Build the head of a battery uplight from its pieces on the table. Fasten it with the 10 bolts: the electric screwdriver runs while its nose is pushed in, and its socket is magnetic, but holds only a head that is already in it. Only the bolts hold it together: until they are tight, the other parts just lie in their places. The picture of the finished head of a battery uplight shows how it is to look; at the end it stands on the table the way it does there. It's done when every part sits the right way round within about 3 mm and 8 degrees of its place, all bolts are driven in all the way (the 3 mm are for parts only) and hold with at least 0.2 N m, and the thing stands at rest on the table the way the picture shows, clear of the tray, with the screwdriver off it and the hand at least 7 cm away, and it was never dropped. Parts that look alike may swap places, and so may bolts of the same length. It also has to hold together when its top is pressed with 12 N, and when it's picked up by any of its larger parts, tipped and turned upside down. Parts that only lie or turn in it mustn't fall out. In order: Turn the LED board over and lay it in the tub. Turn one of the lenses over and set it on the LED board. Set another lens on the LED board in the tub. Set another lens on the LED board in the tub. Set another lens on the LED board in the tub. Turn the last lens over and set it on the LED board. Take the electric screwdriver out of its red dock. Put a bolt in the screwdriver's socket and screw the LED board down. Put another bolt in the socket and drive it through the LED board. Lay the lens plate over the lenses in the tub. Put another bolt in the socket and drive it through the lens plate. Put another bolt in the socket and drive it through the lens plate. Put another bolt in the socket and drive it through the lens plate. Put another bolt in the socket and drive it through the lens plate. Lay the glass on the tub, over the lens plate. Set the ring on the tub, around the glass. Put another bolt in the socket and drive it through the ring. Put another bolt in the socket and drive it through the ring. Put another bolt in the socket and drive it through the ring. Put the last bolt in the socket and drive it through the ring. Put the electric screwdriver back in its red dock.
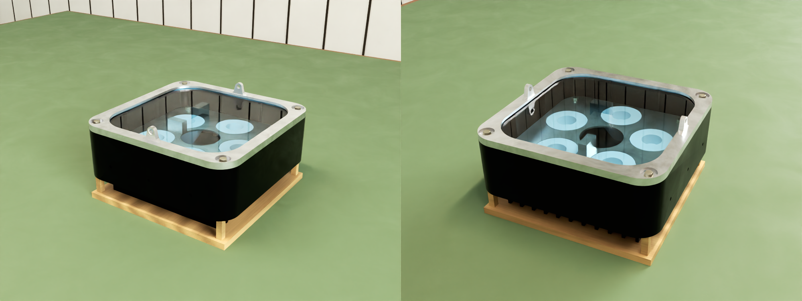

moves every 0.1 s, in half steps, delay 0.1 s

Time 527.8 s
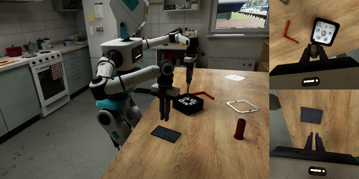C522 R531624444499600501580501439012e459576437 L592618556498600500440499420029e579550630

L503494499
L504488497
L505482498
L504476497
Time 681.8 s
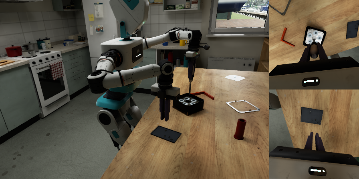C522 R532624445499600500580501440012e457568436 L595605535498600500441499420029e575544607

L574518476
L552526483
L531532489e497512480
L517528493
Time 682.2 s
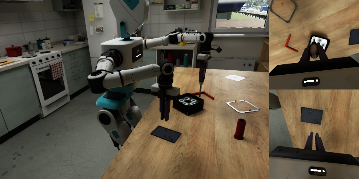C522 R532624445499600500580501440012e457568436 L607610531499600500441499419029e574548598

L506520497
L501512498
hold
hold
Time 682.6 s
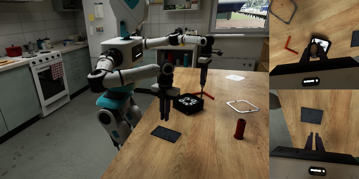C522 R532624445499600501580501440012e457568436 L608613530499600500441500419029e574550598

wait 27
L500500500
L497504505
L493510510
L493512510
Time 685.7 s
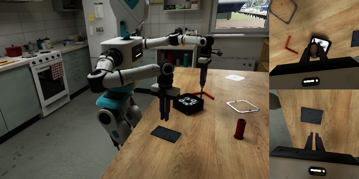C522 R532624445499600501580501440012e457568436 L607614531500600500441500419029e575550600

L495512504
L497510501
L500510500
L500508500
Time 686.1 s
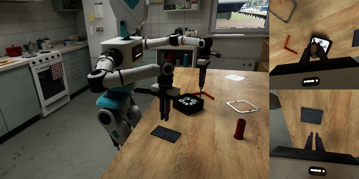C522 R532624445499600501580501440012e457568436 L606617532499600500441500419029e575551601

L500508500
L500504500
L502504501
hold
L501504498
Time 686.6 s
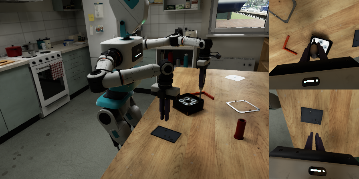C522 R531624445499600500580501440012e457567436 L606618532499600500441499419029e575552601

hold
L503506499
L502506501
L499506502
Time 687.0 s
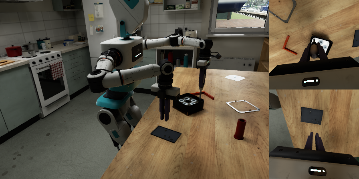C522 R531624445499600501580501440012e457568436 L606618532499600500441499419029e575552600

hold
L502506501
L502508501500500500500
hold
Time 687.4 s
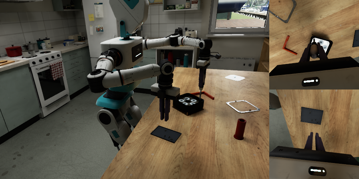C522 R531624445499600501580501440012e457568436 L606618532499600500441499419029e575552601

hold
hold
hold
hold
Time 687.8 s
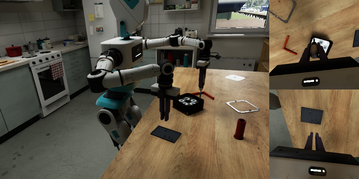C522 R531624445499600501580501440012e457568436 L606619532499600500441499419029e575552601

hold
hold
hold
L500506500
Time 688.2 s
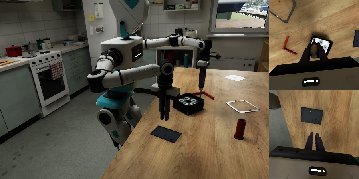C522 R531624445499600501580501440012e457568436 L606619532499600500441499420029e575552601

hold
hold
hold
hold
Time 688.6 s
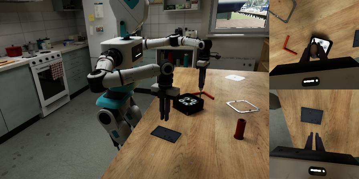C522 R531624445499600500580501440012e457568436 L606619532500600500441500419029e575552601

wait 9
L500504500
L500500500
L500494500
L500486500
L502474501
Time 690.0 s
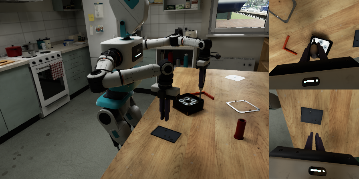C522 R532624445499600501580501440012e457568436 L606618532500600500441500420029e575552601

L500460504
L500454509
L499450522e499470520
L500452538
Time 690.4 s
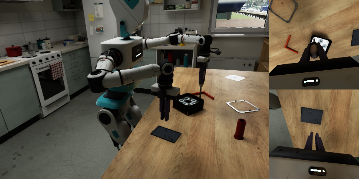C522 R532624445499600501580501440012e457568436 L606610533500600500441499420029e575547603

L498462558
L497476578
L495488593
L494494599e505494600
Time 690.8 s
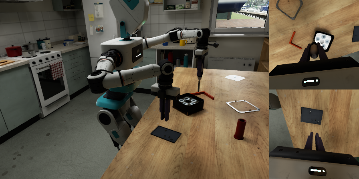C522 R532624445499600501580501440012e457568436 L606603548500600499441500420029e578544621

L495496602
L496496600
L496496600
L498496601e481502590
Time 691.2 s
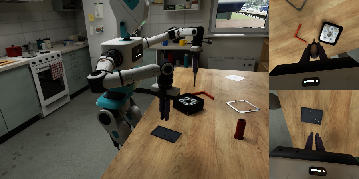C522 R532624445499600501580501440012e457568436 L605602570500600499441499419029e576545643

L499496599
L498494597
L498496597
L497496598
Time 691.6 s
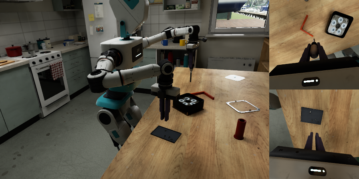C522 R532624445499600501580501440012e457568436 L604601592500600499441499420029e570547661

L494496599
L494494599
L496494591e458510557
L497494578
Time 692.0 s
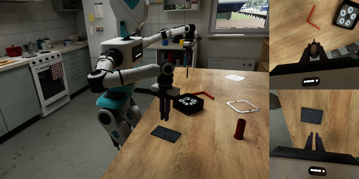C522 R532624445499600501580501440012e457568436 L603601613500600499441499419029e560550676

L497496560
L498496542
L498496524
L500496509
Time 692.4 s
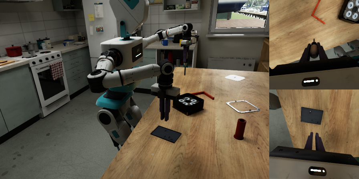C522 R532624445499600501580501440012e457568436 L603600625500600499441499420029e556552682

hold
hold
L500500500
hold
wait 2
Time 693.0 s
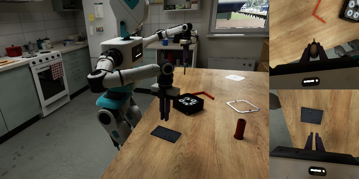C522 R532624445499600501580501440012e457568436 L603600626500600500441500419029e556552682

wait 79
L500498496
L499498486
L501500469
L503502447
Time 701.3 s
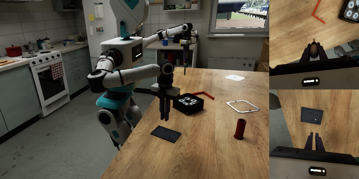C522 R532624445499600500580501440012e457568436 L603600623500600500441500419029e557552680

L504506429
L504508413e537482447
L504508404
L506506401
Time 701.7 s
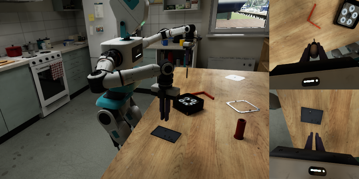C522 R532624445499600500580501440012e457569436 L604602605500600500441500419029e566548668

L507506399
L506506401e535486423
L506506401
L507506399
